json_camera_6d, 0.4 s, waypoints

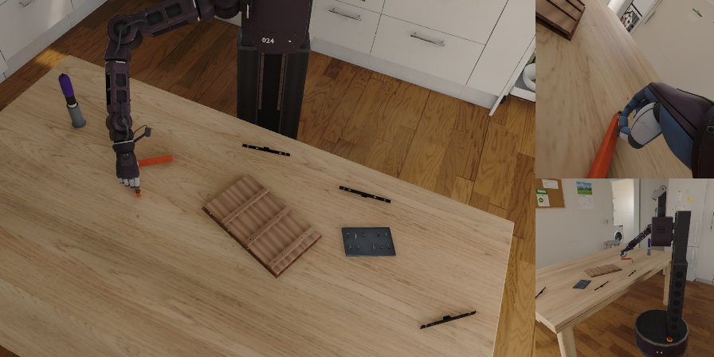R -402 23 1455, -1 73 69, 28 66 -69, 0, tips 15 34 90, 16 44 91, 6 37 53, -8 36 47, -18 35 43. Base. Camera 1208, 6 -62 -79
{"arm": {"position": [-0.402, 0.023, 1.455], "rotation": [0.960, -0.184, 0.212, 0.280, 0.662, -0.695], "gripper": 0.000, "thumb": [0.015, 0.034, 0.090], "index": [0.016, 0.044, 0.091], "middle": [0.006, 0.037, 0.053], "ring": [-0.008, 0.036, 0.047], "little": [-0.018, 0.035, 0.043]}, "base": [0.000, 0.000, 0.000]}

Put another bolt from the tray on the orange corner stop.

{"arm": {"position": [-0.403, 0.028, 1.461], "rotation": [0.958, -0.188, 0.216, 0.286, 0.665, -0.689], "gripper": 0.000, "thumb": [0.015, 0.039, 0.088], "index": [0.017, 0.039, 0.089], "middle": [0.006, 0.037, 0.054], "ring": [-0.008, 0.036, 0.047], "little": [-0.018, 0.035, 0.043]}, "base": [0.000, 0.000, 0.000]}
